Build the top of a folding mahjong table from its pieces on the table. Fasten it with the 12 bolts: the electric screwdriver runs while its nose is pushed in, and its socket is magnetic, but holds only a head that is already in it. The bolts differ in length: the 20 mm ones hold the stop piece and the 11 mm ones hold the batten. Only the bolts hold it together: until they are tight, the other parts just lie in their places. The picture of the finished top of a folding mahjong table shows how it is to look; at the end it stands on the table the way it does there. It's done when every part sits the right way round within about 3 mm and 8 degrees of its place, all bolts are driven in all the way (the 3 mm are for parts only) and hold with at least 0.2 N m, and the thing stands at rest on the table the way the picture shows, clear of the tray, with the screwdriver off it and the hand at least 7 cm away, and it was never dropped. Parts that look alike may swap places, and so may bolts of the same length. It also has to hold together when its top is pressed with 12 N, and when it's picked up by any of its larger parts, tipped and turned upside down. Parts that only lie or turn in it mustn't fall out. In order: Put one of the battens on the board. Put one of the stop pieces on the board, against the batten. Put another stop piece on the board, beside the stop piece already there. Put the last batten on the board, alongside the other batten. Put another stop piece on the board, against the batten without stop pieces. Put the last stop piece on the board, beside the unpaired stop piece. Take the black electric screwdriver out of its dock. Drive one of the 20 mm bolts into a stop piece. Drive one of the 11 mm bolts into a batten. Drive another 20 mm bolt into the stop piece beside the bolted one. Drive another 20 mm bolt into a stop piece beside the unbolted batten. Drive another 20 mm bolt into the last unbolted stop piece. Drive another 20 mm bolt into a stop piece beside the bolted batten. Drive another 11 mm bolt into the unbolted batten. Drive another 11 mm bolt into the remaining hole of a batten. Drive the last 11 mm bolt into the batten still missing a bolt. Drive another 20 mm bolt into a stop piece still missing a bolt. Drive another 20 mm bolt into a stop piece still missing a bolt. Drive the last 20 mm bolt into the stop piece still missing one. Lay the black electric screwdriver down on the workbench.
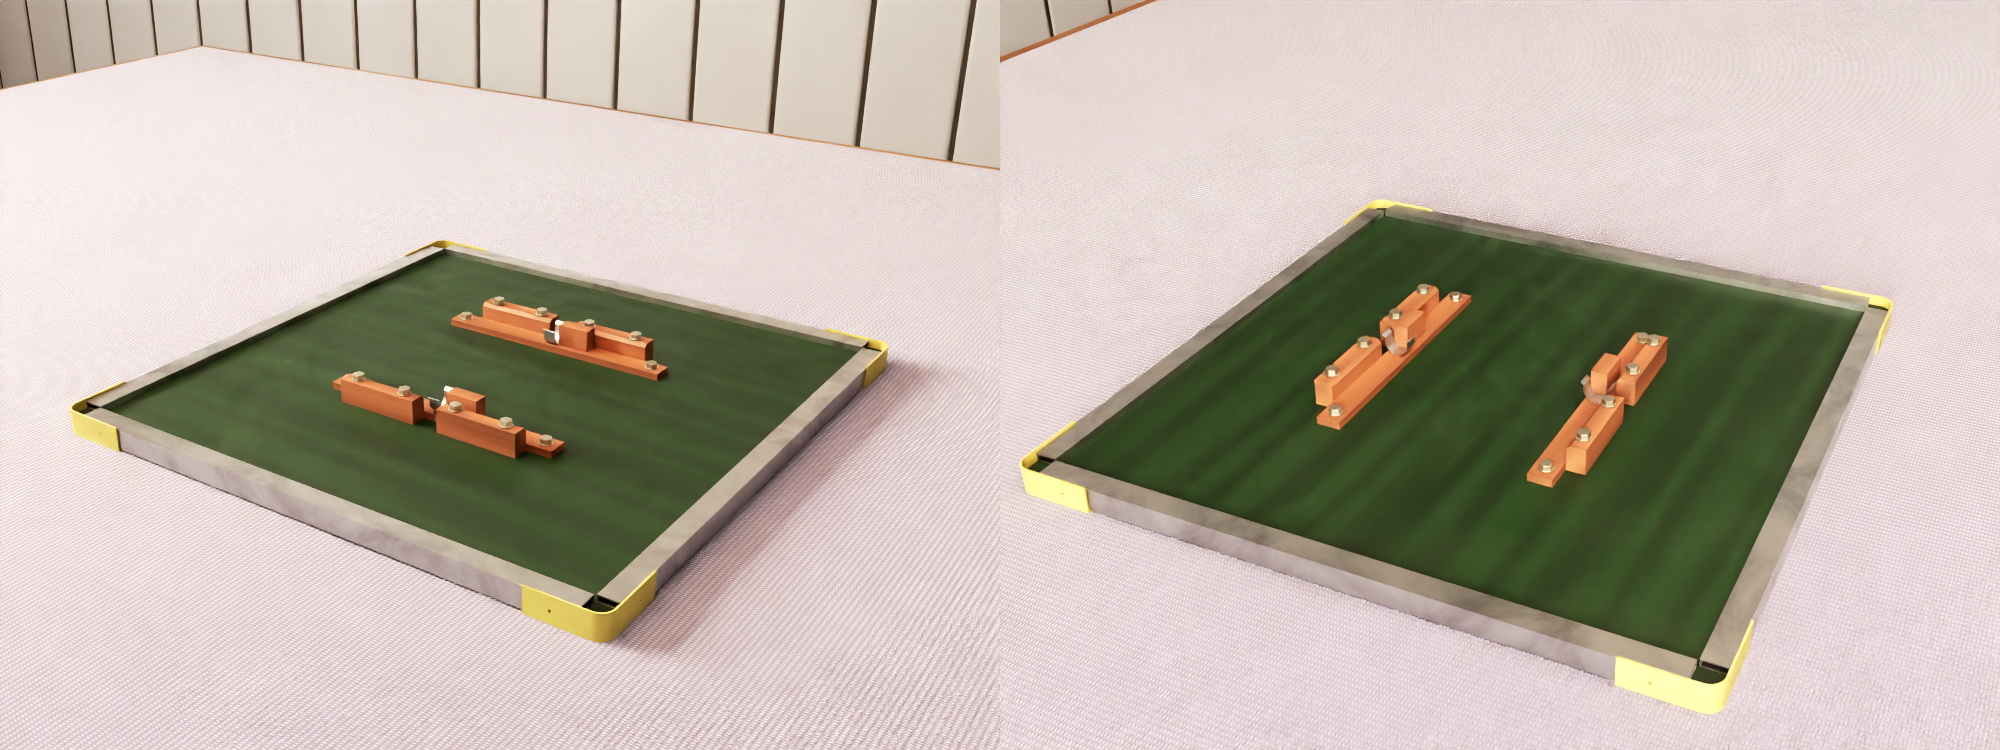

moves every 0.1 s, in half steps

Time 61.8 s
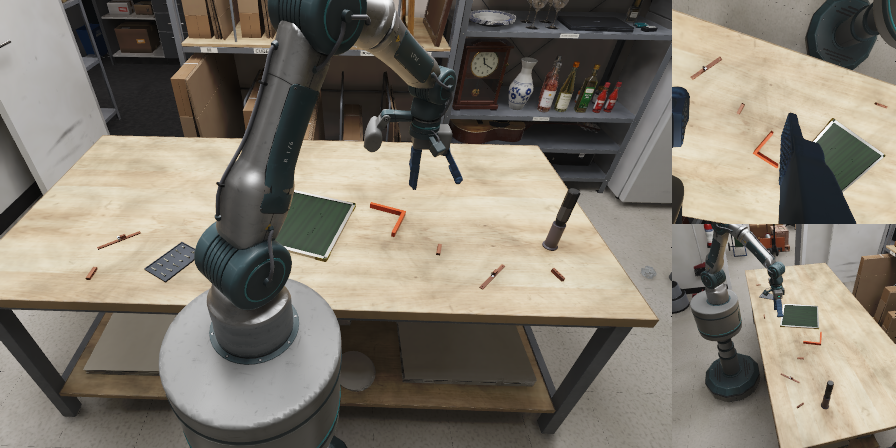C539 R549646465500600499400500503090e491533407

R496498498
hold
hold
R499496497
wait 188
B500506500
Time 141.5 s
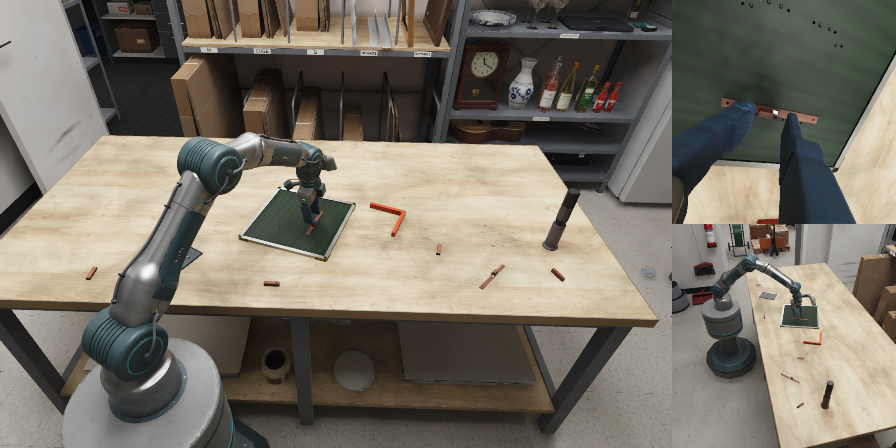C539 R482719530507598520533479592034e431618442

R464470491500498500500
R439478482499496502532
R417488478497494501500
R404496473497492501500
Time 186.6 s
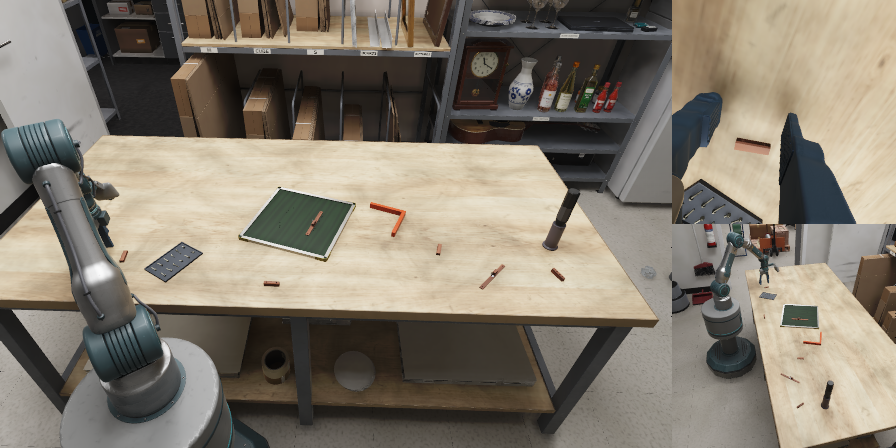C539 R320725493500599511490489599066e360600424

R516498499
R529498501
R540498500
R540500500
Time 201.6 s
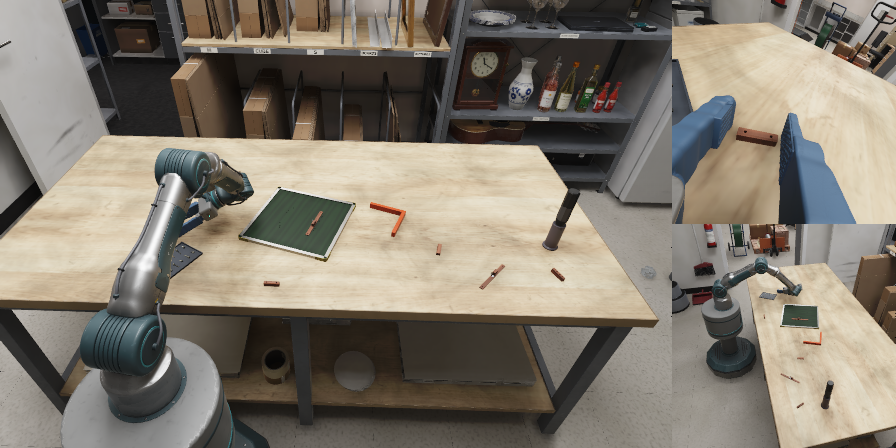C539 R363723523412540476472495596067e407637465

R498478499504480493500
R496484495505466489500
R496490495509454487500
R494494495513444484500
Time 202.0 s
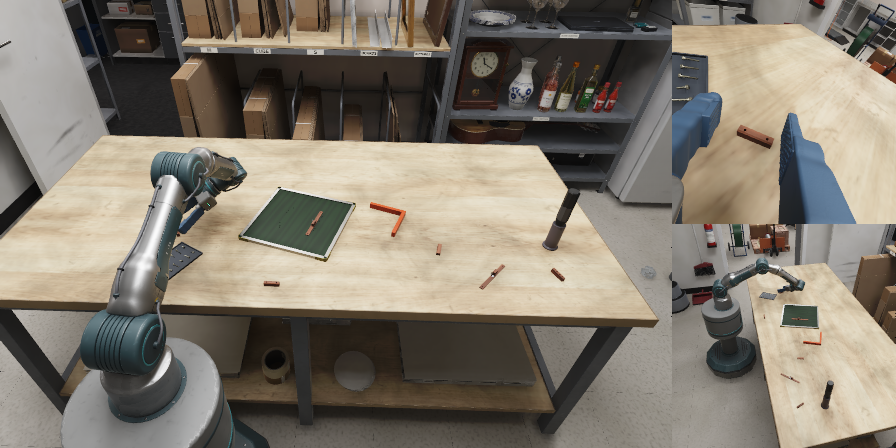C539 R362720523425549456447494584066e402640468

R495496493516440486500
R497496489518438487500
R501496489520438488500
R503496490522438489500
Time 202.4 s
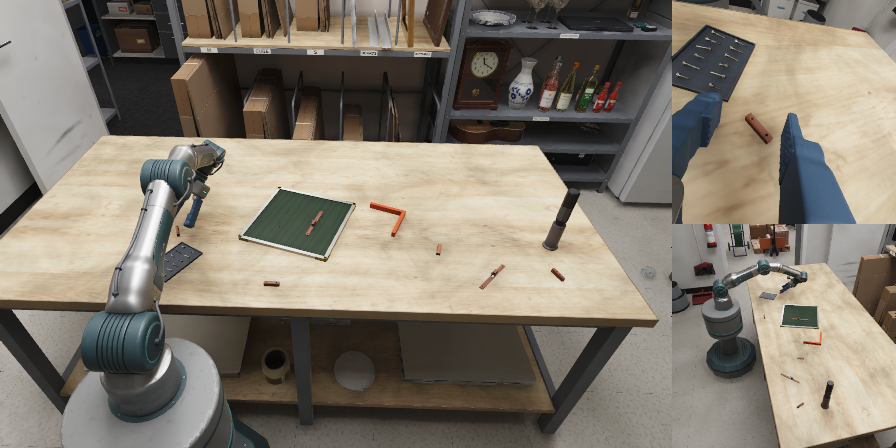C539 R362720521455563436415491551066e392648472

R505498489522436493500
R508498488524434497500
R510498489525434499500
R514496489526434502500
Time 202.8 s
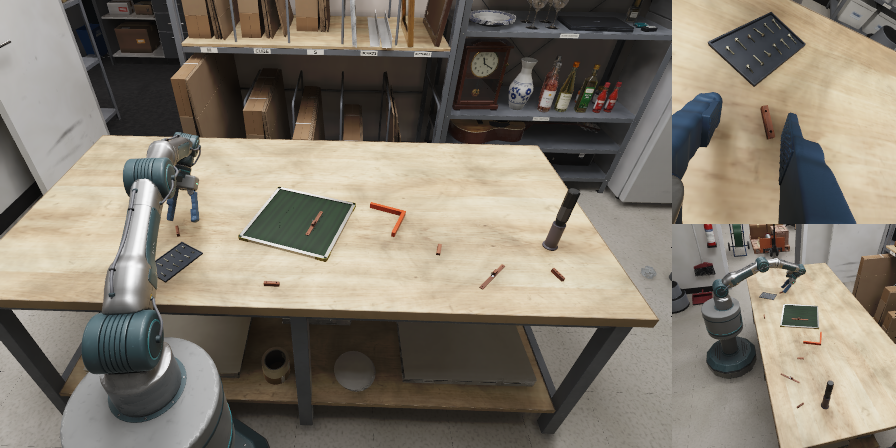C539 R364720520488575435401488504066e382646471

R519496489525432504500
R521494490526430507500
R522496491526430511500
R524498492524430515500
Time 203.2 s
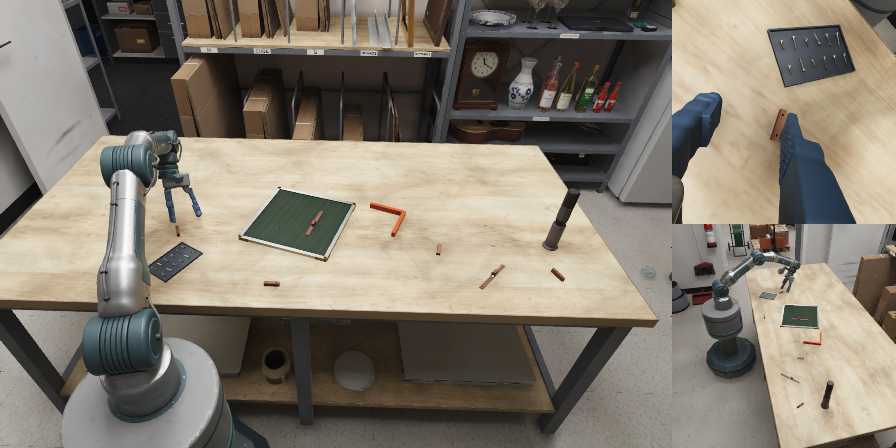C539 R368720518512586450413485453066e376633463

R528498494520428517500
R530498495519426521500
R531498496514426525500
R530496498510424528500
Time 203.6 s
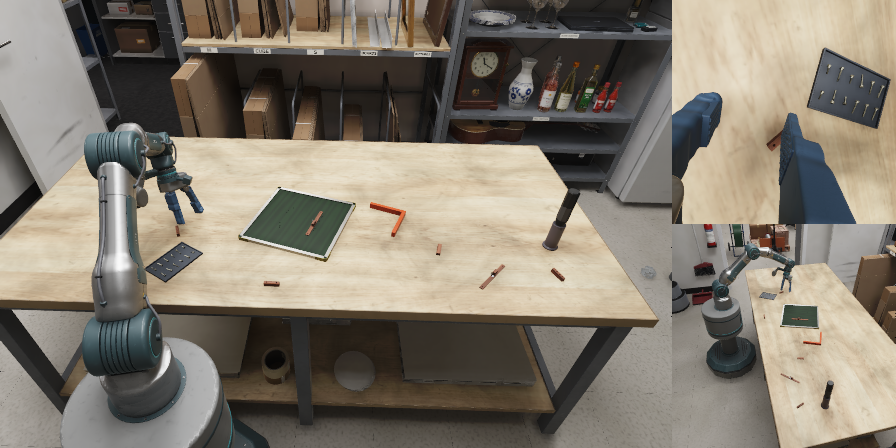C539 R374720518519593469453481414066e377620454

R531498500508424529500
R530498502503426529500
R527498500500430527500
R521500502497438523500
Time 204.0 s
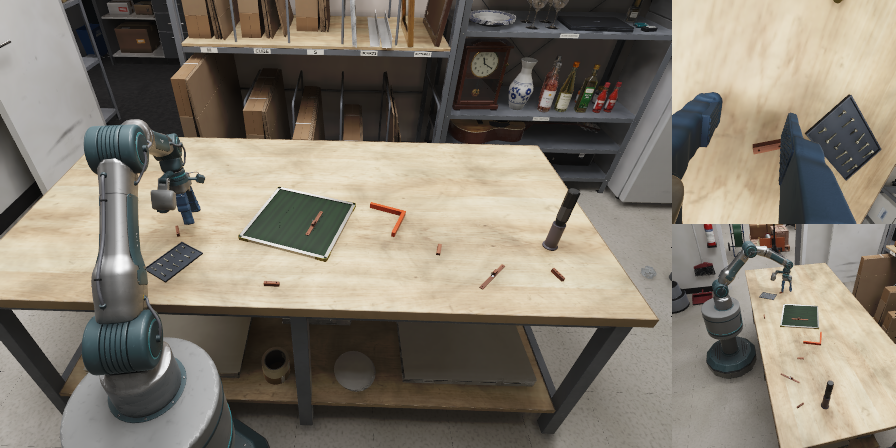C539 R380720518512597479508478403066e381613448

R518502500495448518500
R512506499495462513500
R504510497495474509500
R496512494497488505500
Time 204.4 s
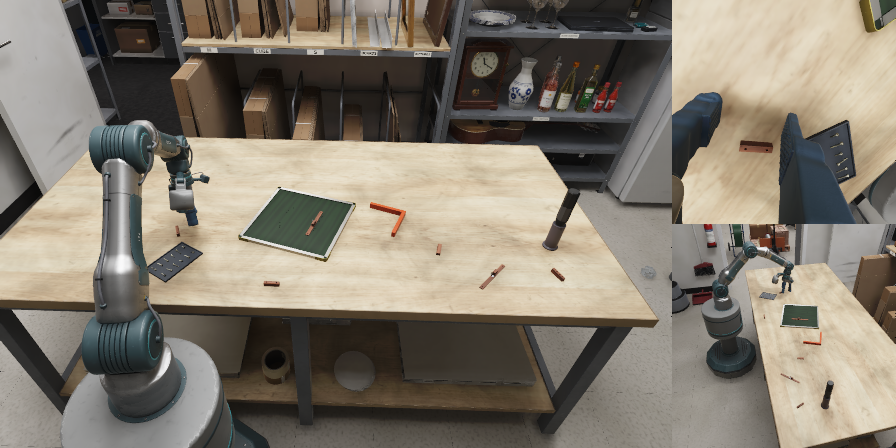C539 R382722518509597478534476409066e384613448

R493510492499496502500
hold
hold
hold
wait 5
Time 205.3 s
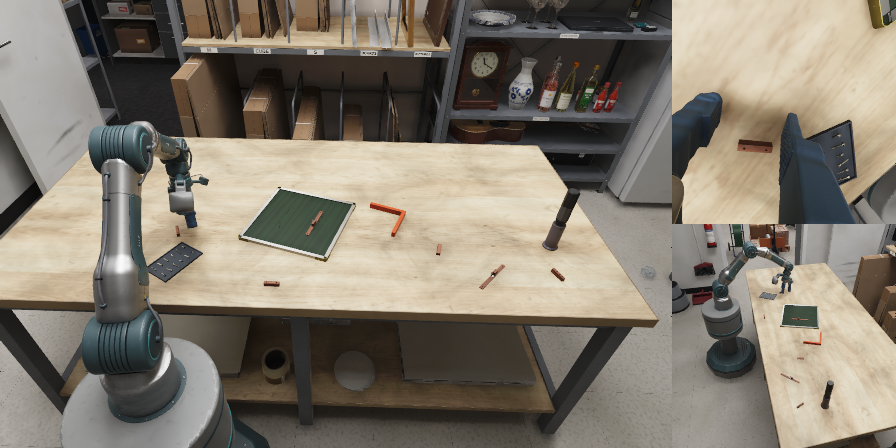C539 R381723517509597478535476409066e383613449

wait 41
R499498497500500500487
R488498492
R475496487
R463496481
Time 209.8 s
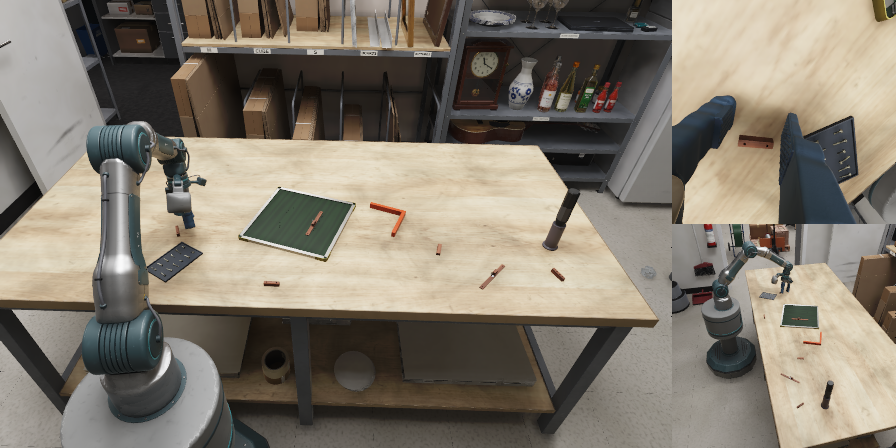C539 R378723516509597478535476409054e382613448

R455498477
R455500475502498501500
R460500477
R471504483500498500500
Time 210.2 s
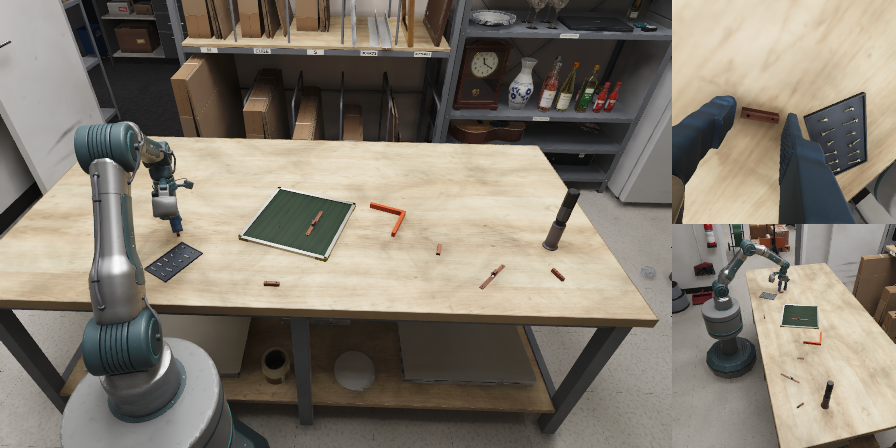C539 R369724512509597479536477409053e378611445

R480510490
R489512495
R497510496
hold
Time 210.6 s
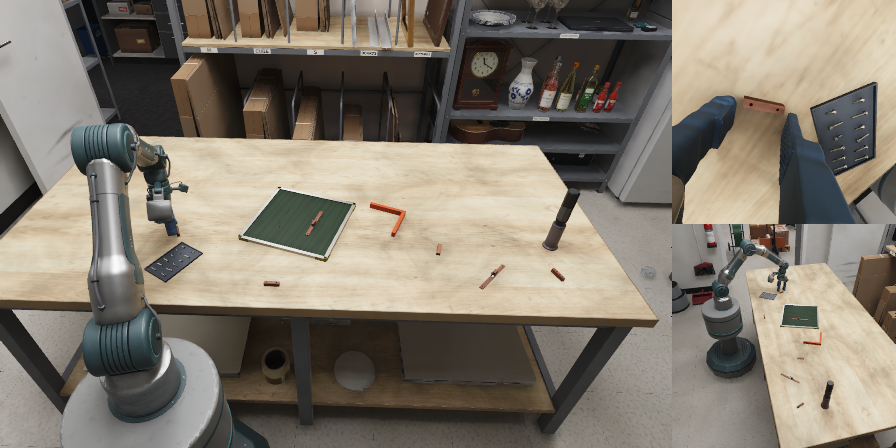C539 R366726511509597478536476410053e376612446

hold
hold
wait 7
R501498498
R501502498
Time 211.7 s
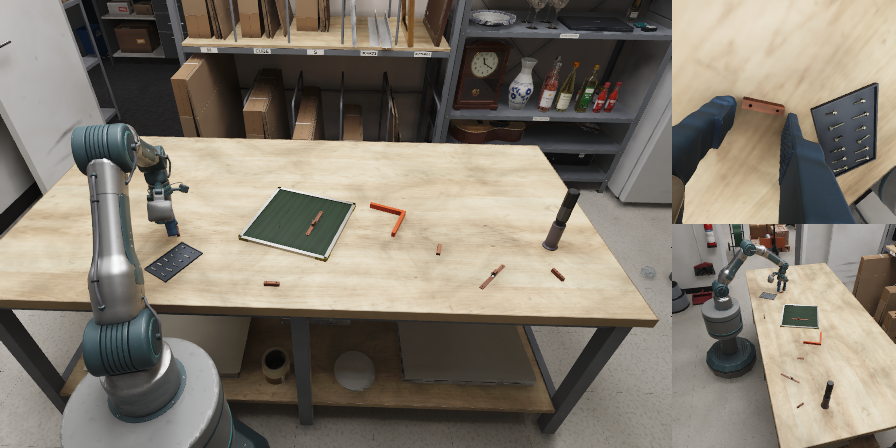C539 R367726511509597478536477410053e377612446

R501504498
hold
R501500498
hold
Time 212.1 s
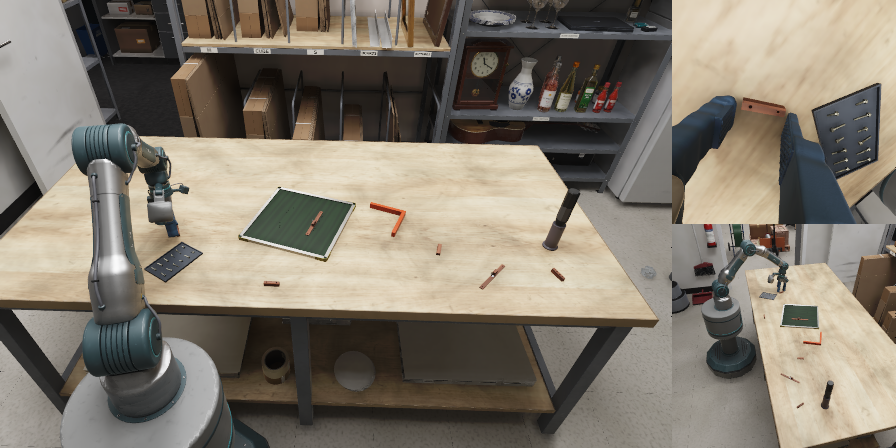C539 R367727511509597478536477410053e376612446

R501498498500500500486
R501498498
hold
hold
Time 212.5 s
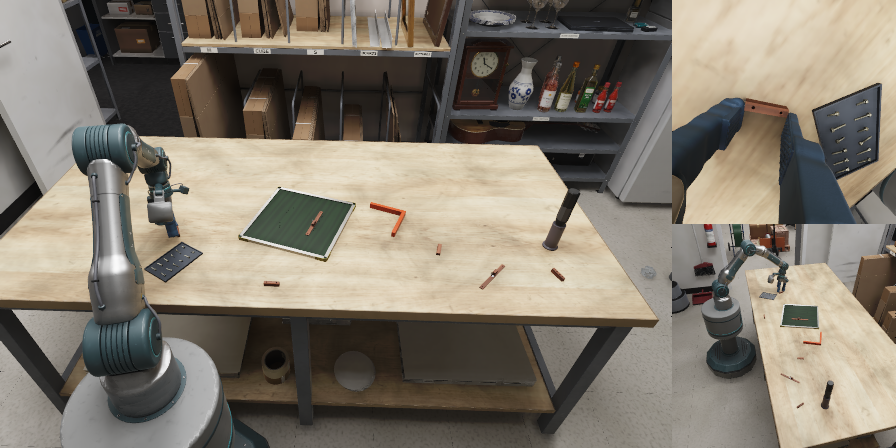C539 R366728511509597478536476410044e376612446

R501494498
R501486498502500501493
R501476498502500501504
R502472496
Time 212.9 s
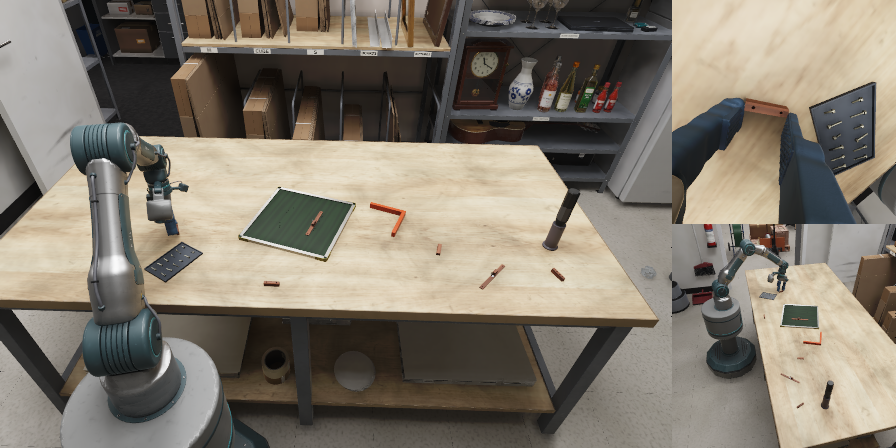C539 R366725511509597479536477410044e377611445

R502476496
R502486496
hold
hold
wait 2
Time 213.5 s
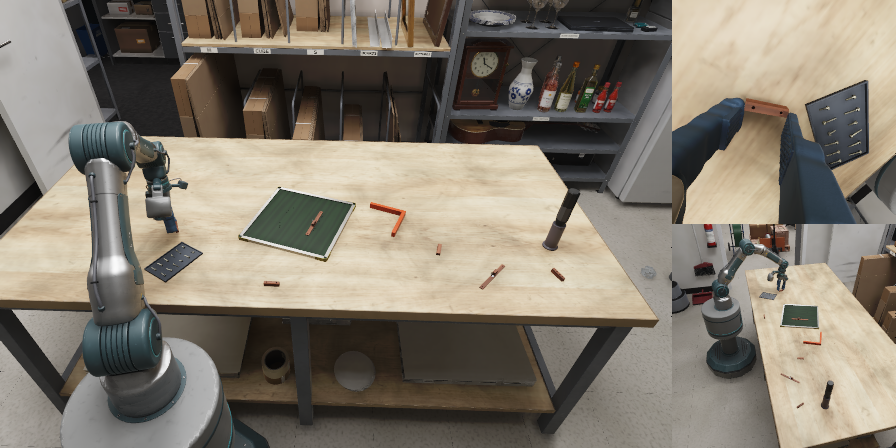C539 R367722510509597479536477410044e377610444

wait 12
R501494498
R505486498500502500500
R509478500500508500500
R513476500500524500500
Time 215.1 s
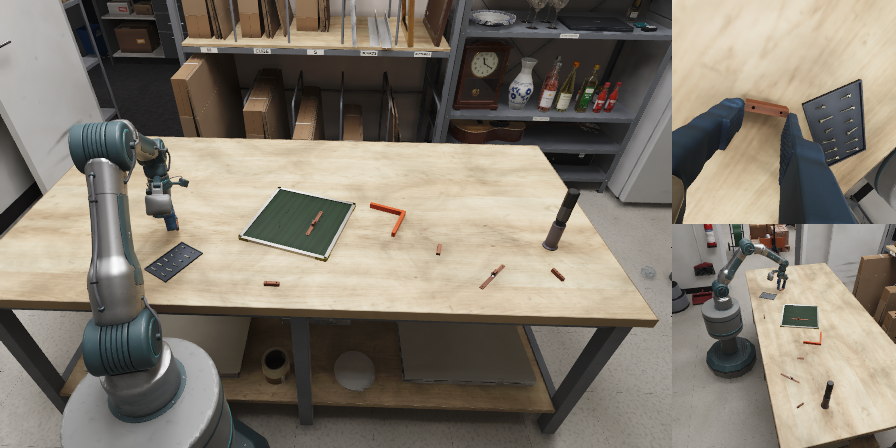C539 R368720511508597479532477408044e378609443

R518480500500538500500
R524482501499550502500
R528484503499556502500
R530486507500558500500
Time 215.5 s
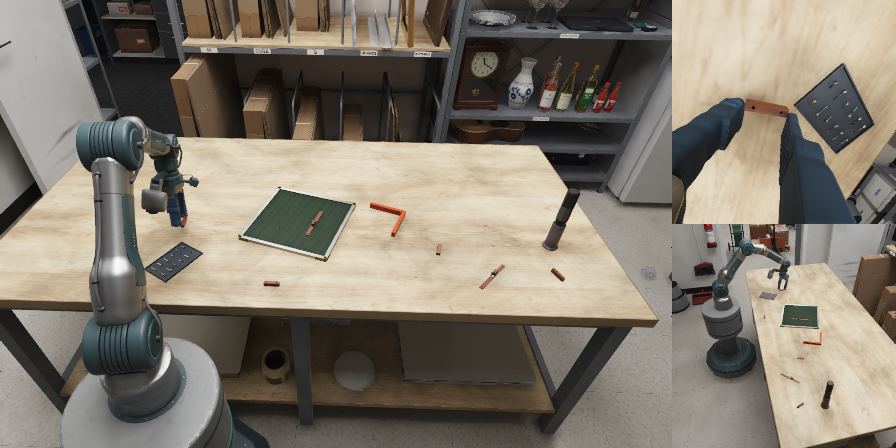C539 R373717511500597477496477403044e382608443

R532486507500558500500
R537486510500558500500
R542488510500558500500
R547488513500560500500
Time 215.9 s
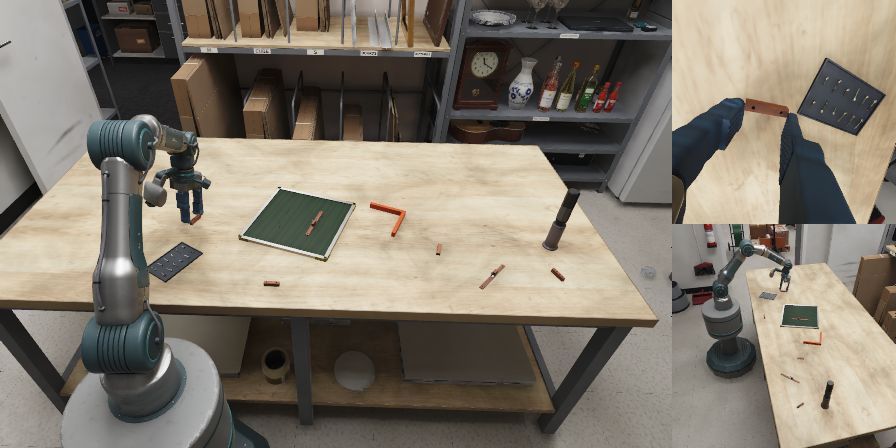C539 R381714514490597479456477413044e388607442

R552486513500560500500
R558486514500558500500
R564490515502558501500
R569492515502560501500
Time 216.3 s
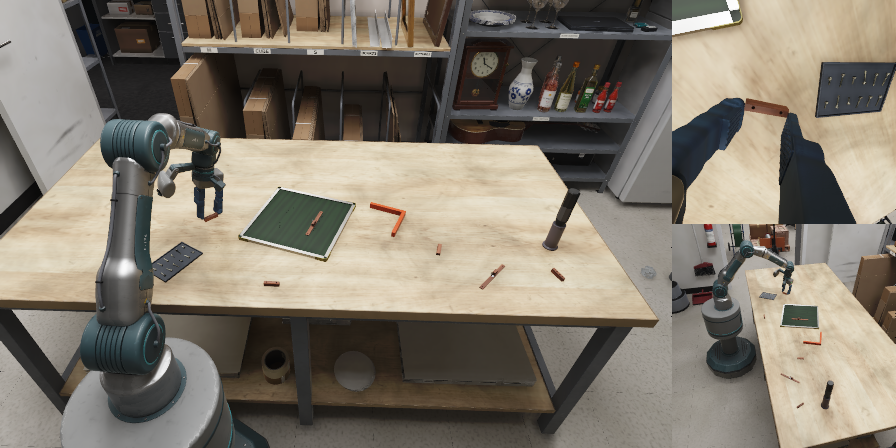C539 R393712517482597485423477441044e396607442

R573492515500560500500
R575492516500558500500
R579494516501558498500
R582494515501558498500
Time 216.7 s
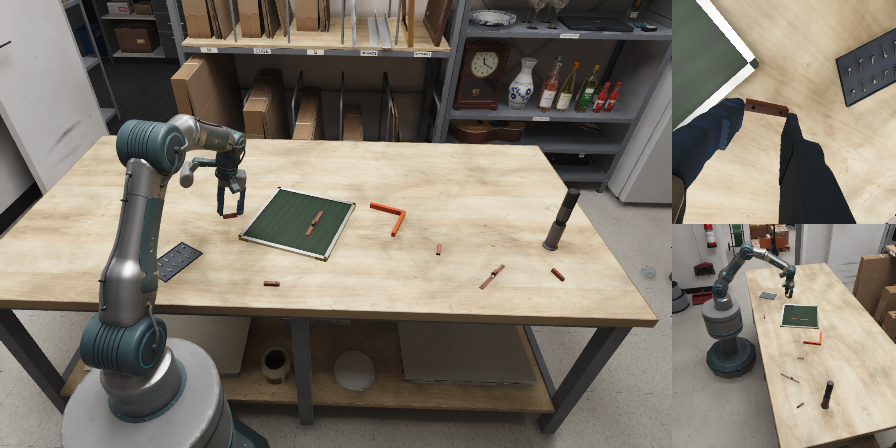C539 R409711521478597494405477479044e404607441

R582494515501558498500
R585496514500560500500
R586496512502560501500
R587496511503558499500
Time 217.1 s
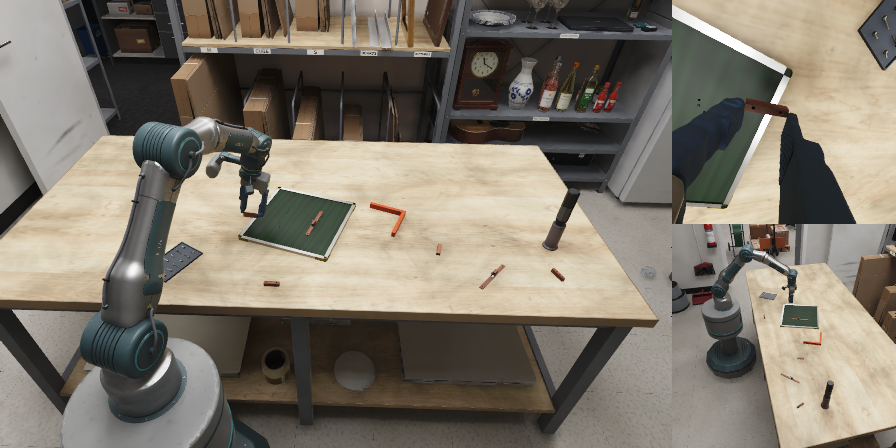C539 R428711524476597504405476521044e412608440

R586496508501558498500
R584496507501560498500
R583498509501560498500
R581496508501558498500
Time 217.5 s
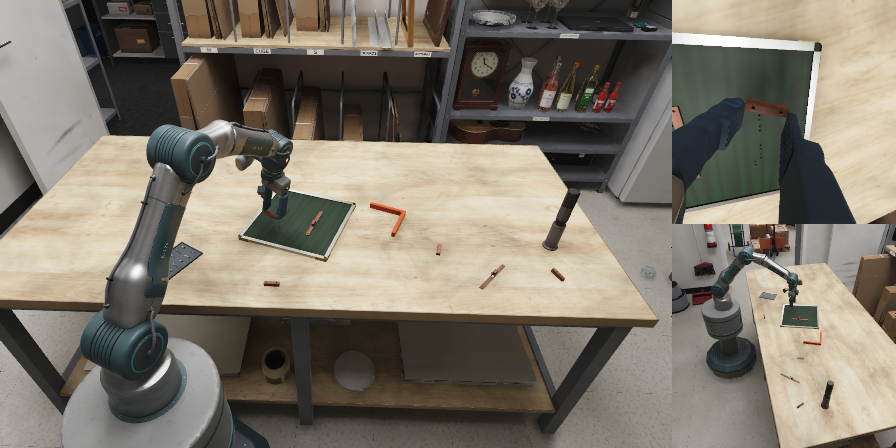C539 R446711526481597513423477560044e419609438

R580496507501558498500
R576498505501560498500
R572500503501560498500
R570502500501558498500
